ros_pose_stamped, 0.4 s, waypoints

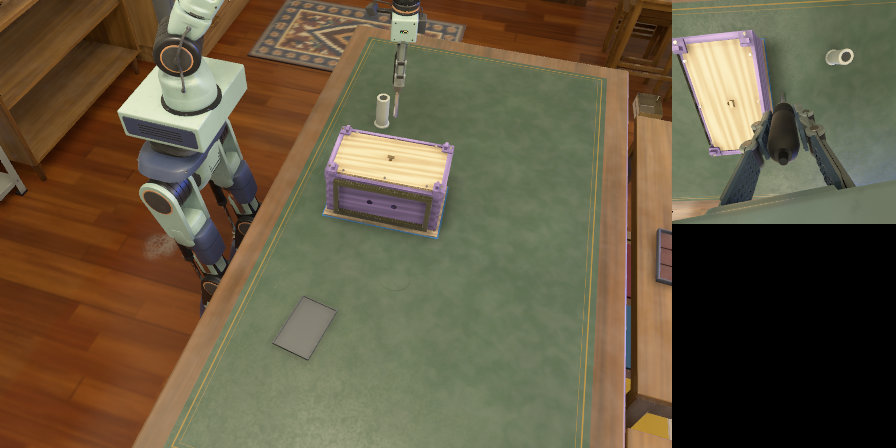R 501 238 1082, 0 0 -100, -22 98 0, 30. Base. Camera 738 -1001 2000, -20 60 -77, 95 31 -1
pose: {position: {x: 0.5012, y: 0.2383, z: 1.0822}, orientation: {x: -0.111, y: 0.994, z: 0.001, w: 0.001}}
gripper: {position: 0.0300}
base: {forward: 0.0000, left: 0.0000, turn_left: 0.000}

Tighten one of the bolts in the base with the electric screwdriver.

pose: {position: {x: 0.5267, y: 0.1785, z: 1.0785}, orientation: {x: -0.082, y: 0.997, z: -0.001, w: 0.001}}
gripper: {position: 0.0003}
base: {forward: -0.0001, left: 0.0002, turn_left: 0.000}
